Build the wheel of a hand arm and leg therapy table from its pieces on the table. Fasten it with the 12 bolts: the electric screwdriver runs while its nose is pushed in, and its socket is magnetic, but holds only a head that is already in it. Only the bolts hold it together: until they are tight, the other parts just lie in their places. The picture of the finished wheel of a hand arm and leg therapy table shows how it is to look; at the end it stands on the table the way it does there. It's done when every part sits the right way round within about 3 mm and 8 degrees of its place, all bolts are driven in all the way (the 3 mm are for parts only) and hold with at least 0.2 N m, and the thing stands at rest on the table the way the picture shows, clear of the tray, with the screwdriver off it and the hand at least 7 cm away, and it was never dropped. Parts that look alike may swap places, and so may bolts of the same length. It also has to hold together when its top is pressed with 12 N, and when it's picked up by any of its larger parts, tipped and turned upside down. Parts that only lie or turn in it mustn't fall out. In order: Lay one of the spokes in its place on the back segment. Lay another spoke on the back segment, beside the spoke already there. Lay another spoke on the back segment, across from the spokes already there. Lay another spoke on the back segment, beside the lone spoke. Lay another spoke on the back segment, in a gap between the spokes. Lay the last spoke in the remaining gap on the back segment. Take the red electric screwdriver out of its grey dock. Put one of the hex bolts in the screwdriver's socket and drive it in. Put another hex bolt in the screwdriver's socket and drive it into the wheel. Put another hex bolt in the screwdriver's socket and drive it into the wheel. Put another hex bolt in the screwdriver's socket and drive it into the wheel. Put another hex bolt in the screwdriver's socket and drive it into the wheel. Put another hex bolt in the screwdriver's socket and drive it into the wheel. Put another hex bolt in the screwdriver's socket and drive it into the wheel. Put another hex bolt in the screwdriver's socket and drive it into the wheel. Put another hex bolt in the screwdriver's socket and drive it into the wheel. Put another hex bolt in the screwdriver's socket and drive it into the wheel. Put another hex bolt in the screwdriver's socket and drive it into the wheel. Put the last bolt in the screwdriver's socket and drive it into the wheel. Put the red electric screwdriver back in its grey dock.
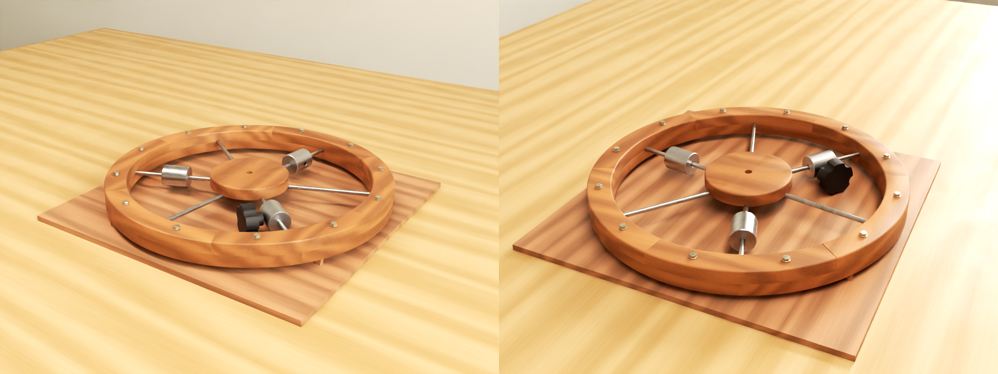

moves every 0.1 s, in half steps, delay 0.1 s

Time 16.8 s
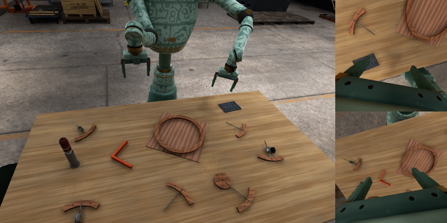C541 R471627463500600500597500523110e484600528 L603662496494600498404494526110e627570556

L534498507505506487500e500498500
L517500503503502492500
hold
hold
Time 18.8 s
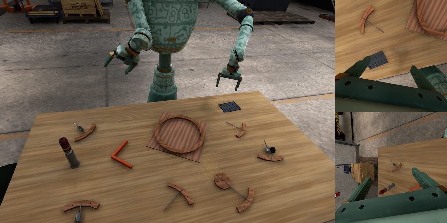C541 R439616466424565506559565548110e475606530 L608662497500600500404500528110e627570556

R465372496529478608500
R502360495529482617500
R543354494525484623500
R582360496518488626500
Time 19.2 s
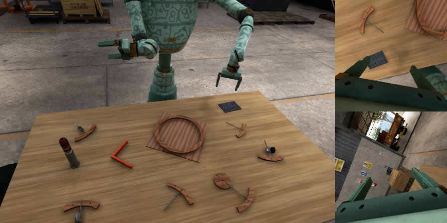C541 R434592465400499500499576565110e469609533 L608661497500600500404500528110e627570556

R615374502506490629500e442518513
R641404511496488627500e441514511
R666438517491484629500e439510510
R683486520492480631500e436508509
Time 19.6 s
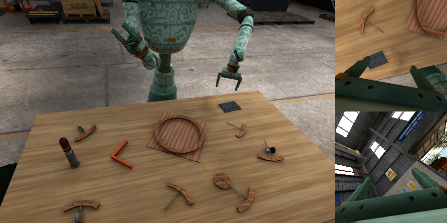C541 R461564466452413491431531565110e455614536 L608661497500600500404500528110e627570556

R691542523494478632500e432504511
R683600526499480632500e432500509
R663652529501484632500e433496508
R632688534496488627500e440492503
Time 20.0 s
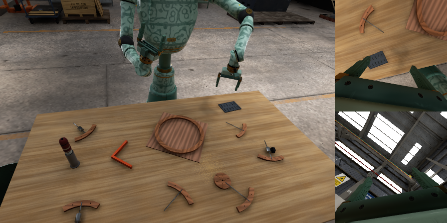C541 R502577471547412494426458553110e442614538 L608661497500600500404500528110e627570556

R595704540488488620500e446488496
R558714542482488614500e452484491
R521714537475488608500e458480486
R483712530467486607500e463476482
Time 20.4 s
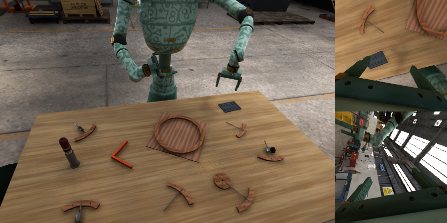C541 R520621480597478506478420556110e432611537 L608661497500600500404500528110e627570556

R449696519450480602500
R433664506418460590500
R446600496396434565500
R465544492397416540500 L500500500
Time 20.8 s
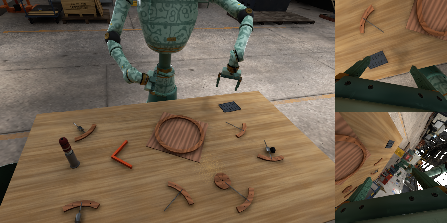C541 R509660483585550517508456589110e427604529 L608661497501600500404500528110e627570556

R476516491410412524500
R471508489422412518500e496456452
R463506486429412517500
R456506480435414516500e495452460
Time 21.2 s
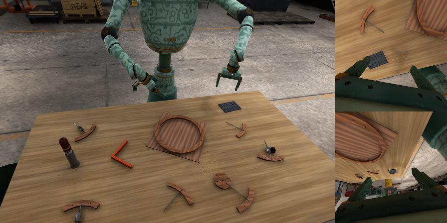C541 R503664480560577522449516584110e426595519 L608662497500600500404500528110e627570556

R452504478444416517500
R446502474451418518500
R445500475457424517500e494458472
R444496473462426517500
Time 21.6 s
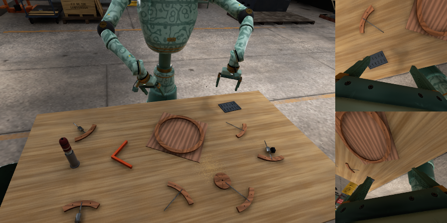C541 R494665476540590518412532535110e425587514 L608662497500600500404500528110e627570556

R443494471469432519500
R446494474475438518500e496464482
R447494476479442516500
R450492477481448517500
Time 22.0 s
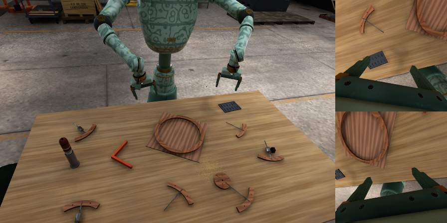C541 R480664469518598510406520472110e423577508 L608662497500600500404500528110e627570556

R455490479485456516500
R460490481489462514500e498474490
R467492484492466512500
R473494488493474510500
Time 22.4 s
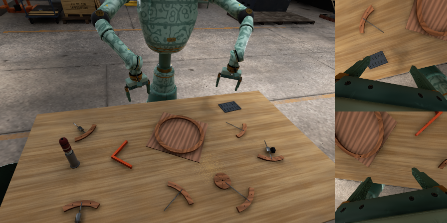C541 R471662464505600503419506442110e422572507 L608661497500600500404500528110e627570556

R479494492494482507500
R484496494498488505500
R492498497499494503500
hold
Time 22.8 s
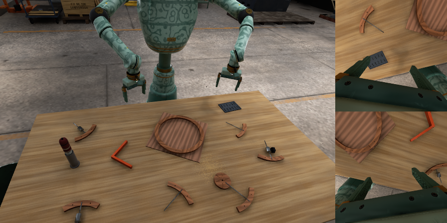C541 R467661462500600500427501432110e422571506 L608662497500600500404500528110e627570556

R500498500
R500498500500500500500
hold
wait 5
R498498501 Le508506503
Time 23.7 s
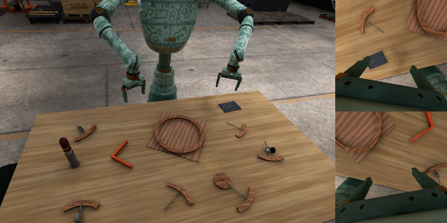C541 R467661462500600500427500431110e422571506 L608662497500600500404500528110e627570556

L500498500
hold
Re496502495 Le508506503
R501500502
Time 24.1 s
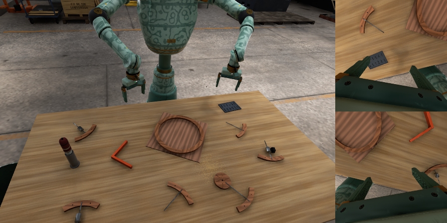C541 R467661462500600500427500431110e420572506 L608661497500600500404500528110e629571557

Re490512498 L499498503e513512505
hold
Re488516497 Le513516505
R500496500e488516497 Le512516503
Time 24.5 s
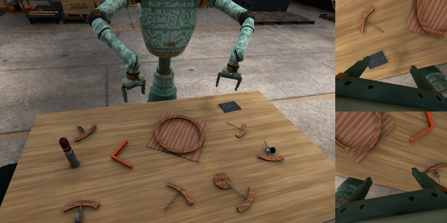C541 R467661462500600500427500431110e418574505 L608661497501600500404501528110e631574557

Re485518496 Le515520504
Re488516497
Re490518498 Le511516504
Re490518498 Le511518504
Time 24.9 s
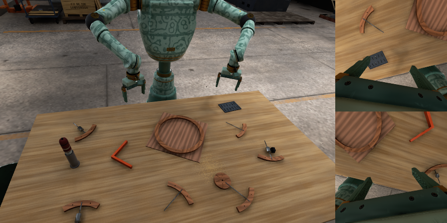C541 R467661462500600500427500431110e415578505 L608661497501600500404501528110e634578558

Re489520496 Le512520503
Re489522496 Le512522503
Re489522496 Le512522503
Re490524498 L500498500e512522503
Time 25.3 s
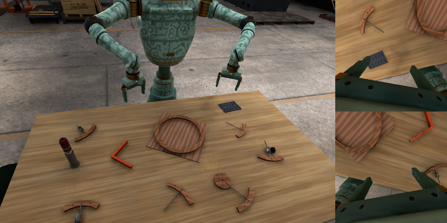C541 R467661462500600500427500431110e413582504 L608661497501600500404501528110e636583559

Re490524498 Le511522504
Re490524498 Le510524502
Re491526495 Le510526502
Re491526495 Le512526501
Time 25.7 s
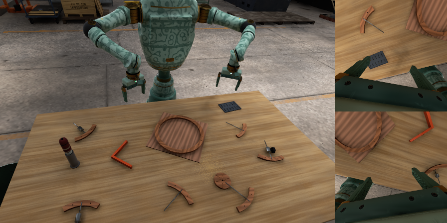C541 R467661462500600500427500431110e410588504 L608661497501600500404501528110e638588560

R500498500e491526495 Le512526501
Re491526495 Le509526500
Re493526494 Le509524500
Re493526494 Le509524500
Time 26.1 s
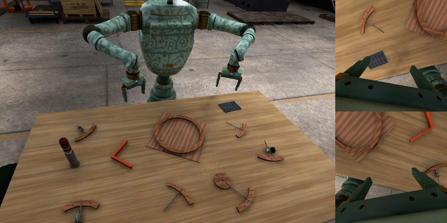C541 R467661462500600500427500431110e408594503 L608661497501600500404501528110e640593560

Re493526494 Le508526499
Re496524495 Le508526499
Re496524495 Le508524499
Re496524495 Le506524499
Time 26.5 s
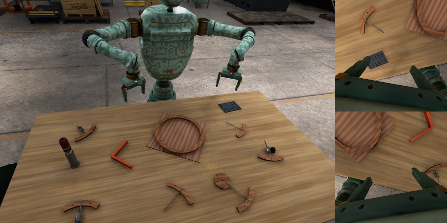C541 R467661462500600500427500431110e407598503 L608661497501600500404501528110e642598560

Re498524495 Le505524498
Re498522495 Le505522498
R499502503e498522495
Re498520495 L500500500
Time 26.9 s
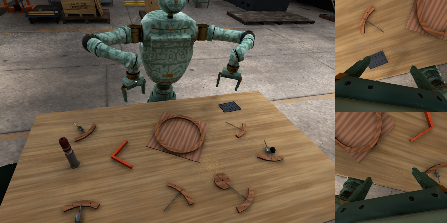C541 R467661462500600500427500431110e406603502 L608661497501600500404501528110e643603560

hold
R500500500e500516496
L498500501
Re500518496 Le504516498
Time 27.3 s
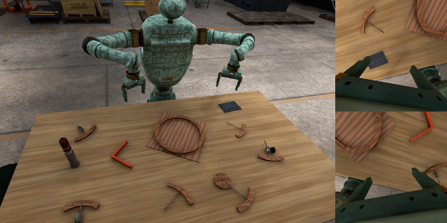C541 R467661462500600500427500431110e405607501 L608661497501600500404501528110e644607559

hold
Re500514496 L501504502
R500498500
hold
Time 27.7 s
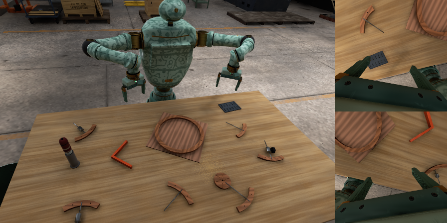C541 R467661462500600500427500431110e405610500 L608662497501600500404501528110e645610559

R500500500
hold
hold
hold
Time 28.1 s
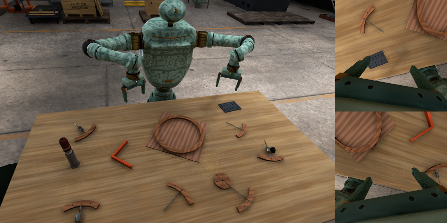C541 R467661462500600500427500431110e405610500 L608661497501600500404501528110e645610559

hold
hold
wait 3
R499480503 L501482502
R499452503 L499454503
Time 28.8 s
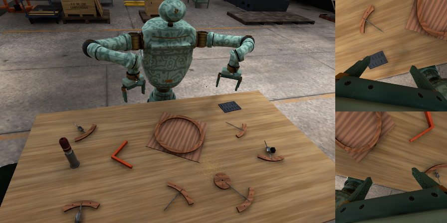C541 R467660462500600500427501431110e405609501 L608660497501600500404501528110e645609559

R498450501 L499454503
R498476501 L499478503
hold
hold
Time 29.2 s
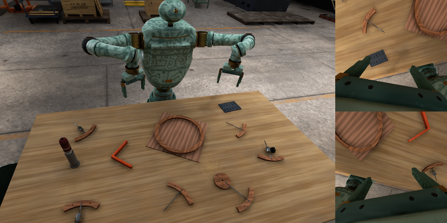C541 R467654462501600500427501431110e405606501 L608654497501600500404501528110e644607559

hold
hold
R501500502
R502510499 L499506498
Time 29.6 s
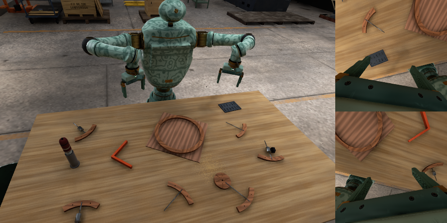C541 R467654462500600500427500431110e405606501 L608654497501600500404501528110e644607559

R502522499e501524493 L501518497e502524495
R502532499501500502500e499542489 L501532497e506544493
R500544500e499554487 L502544499e509556491
R499550498e494560487 L500550500501500502500e509560491
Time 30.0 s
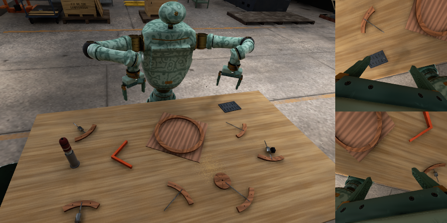C541 R467659462500600501427500431110e406611499 L608660497501600500404501528110e645612558

R500558500e493570485 L498558501e510568489
R500564500502500499500e494576483 L500564500e512574488
R500568500e494580481 L500568500e516580486
R500570500e491584480 L500570500e517582484
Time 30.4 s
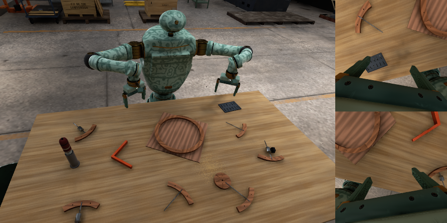C541 R467675462500600502427501431110e404631496 L608675496500600501404500528110e647631556

R500570500e490584478 L500570500e519582483
R501566502e489580476 L501566502e520580482
R499560503e488574475 L501560502e522576481
R499554503e488568475 L499554503e522568481
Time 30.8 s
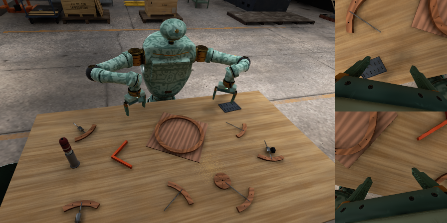C541 R467690462500600501427501431110e404648493 L608690496500600501404500528110e649648554

R499546503e488558473 L499546503e522558481
R499534503e488546475 L499534503e522546481
R499520503497500499500e487532477 L500522504e519532485
R500510504e490520483 L500510504499500498500e517520488
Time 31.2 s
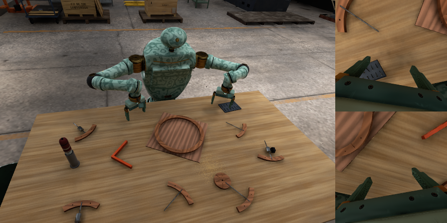C541 R467698462500600501427500431110e403659491 L608698497500600501404500528110e651659552

R499500503e493508485 Le513506490
L499498503
hold
hold
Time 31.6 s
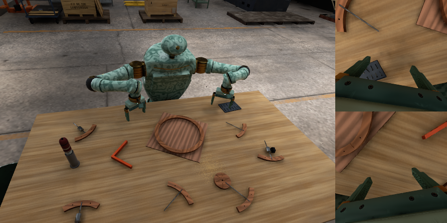C541 R467697462500600500427500431110e402660490 L608698497501600500404501528110e652659551

hold
hold
hold
L500498500498500501500
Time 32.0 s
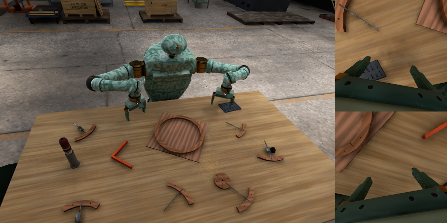C541 R467698462500600500427500431110e402660490 L608698497501600500404501528110e652659551

hold
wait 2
L499500503
hold
R494500501500502500500
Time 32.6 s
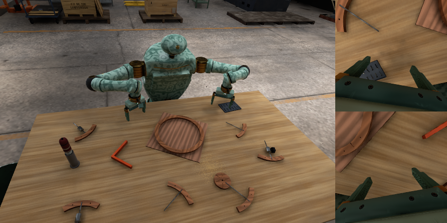C541 R467698462500600500427500431110e402660490 L608698497500600500404500528110e652660551

R480500496501508502500
R463500491502518504500
R440498483502530504500
R422498478502538505476
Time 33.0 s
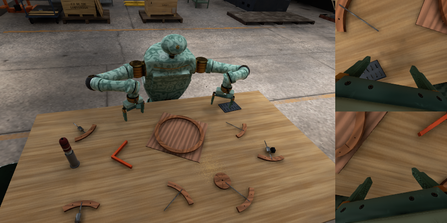C541 R463698461499600501423500436110e400659492 L608698497500600500404500528110e652660551

R413500474505542506500
R416502475505542506460 L500500500
R419500477503542507468
R420498479501542508474
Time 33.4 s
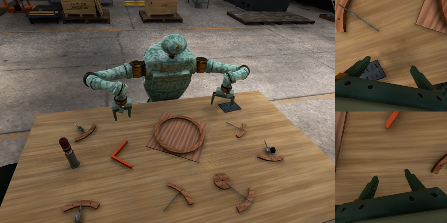C541 R443698455496600506406498466055e393659501 L608698497500600500404500528110e652660551

R418498480500542509500
R411498479501544511500
R405498475501546511500
R402500472501548511500
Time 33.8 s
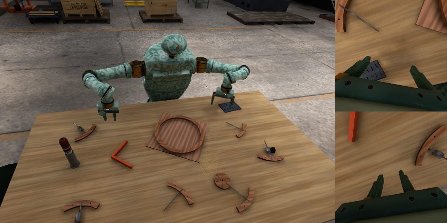C541 R425698450492599509400492498042e391659505 L608698497500600500404500528110e652660551

R403502471501550511500
R411506474501546513500
R423516480499538512500
R443530486498528510500
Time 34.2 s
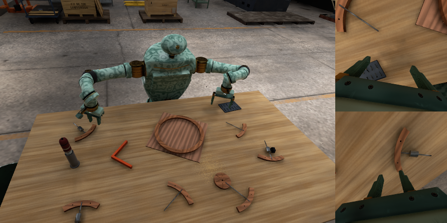C541 R407698444489599513405486529042e391659505 L608698497500600500404500528110e652660551

R465544492499518507500
R482546495499508503500
R493536499
R498522501
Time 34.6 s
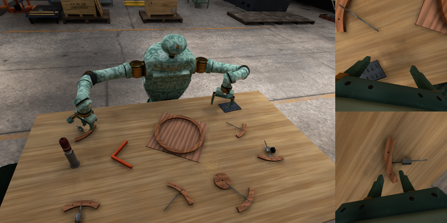C541 R398708442487598514412482543042e391662505 L608698497500600500404500528110e652660551

hold
R500502500
hold
hold
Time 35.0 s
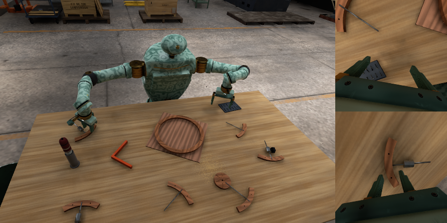C541 R398710442487598514412482543042e391662505 L608698497500600500404500528110e652660551

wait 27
R501504502
R502514504
R502524504
R499530503
R499526503501500502500
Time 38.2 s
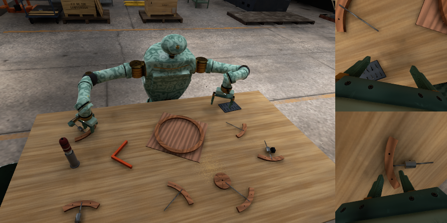C541 R398714442487598514412482543042e391663506 L608698497500600500404500528110e652660551

R499514503
R500504500
hold
hold
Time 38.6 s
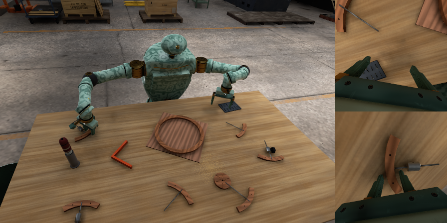C541 R398717442486598514412481543042e391663506 L608698497500600500404500528110e652660551

R499500503500500500460
R499500503500500500460
R500498500500500500462
R500498500
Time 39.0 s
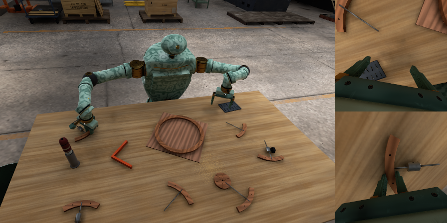C541 R398717442486598514412481543023e391664506 L608698497500600500404500528110e652660551

hold
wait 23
R501494502
R501486502
R501472502
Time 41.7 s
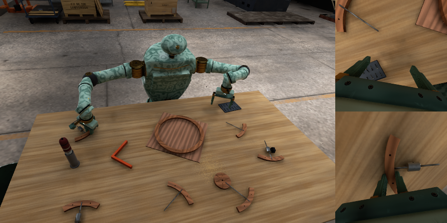C541 R398717442486598514412481543023e391663506 L608698497500600500404500528110e652660551

R503458501499498498500
R512454503501488497500
R528456505503474497500
R545466508504456494500
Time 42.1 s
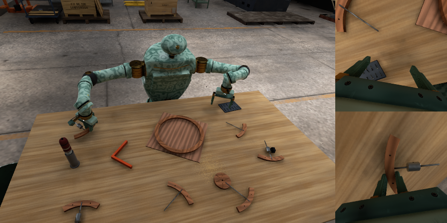C541 R399709443487598514410482540023e391662506 L608698497500600500404500528110e652660551

R563480513505440491500
R575492516506428489500
R583496513507420486500
R585494512507420486500
